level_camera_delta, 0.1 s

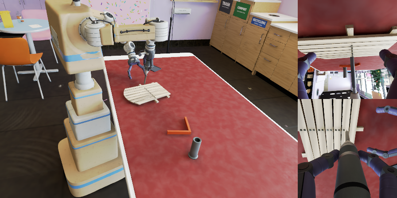R 25 569 1233, -5 98 18, -51 -18 84, 25, tips 0 -19 145, 0 23 146. L -38 683 1324, 34 70 -63, 89 -1 47, 109, tips 0 63 146, 0 -62 147. Base. Camera 758, 3 56 83, 100 -6 0

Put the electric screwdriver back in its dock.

R493494510490500493485t500526488i500462481 L499501501500500500499t500500500i500500500 B500500500
